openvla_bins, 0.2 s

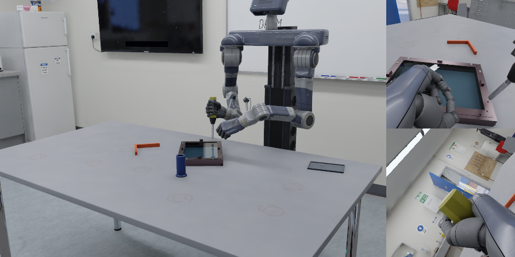R 96 -119 2012, -14 -9 -99, -98 -16 15, 0, tips 36 65 102, 20 35 71, 5 34 71, -9 29 68, -21 29 65. L 147 32 1963, -26 57 78, 95 -2 32, 0, tips 18 -40 106, 20 -50 107, 7 -44 69, -10 -41 62, -21 -40 56. Base. Camera 602, -2 -97 -24

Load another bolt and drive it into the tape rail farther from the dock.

128 129 128 128 128 128 0 128 128 128 129 128 129 128 128 128 128 128 128 129 129 127 128 128 128 128 128 128 0 128 128 128 128 128 128 128 128 128 128 128 128 128 128 128 128 128 128
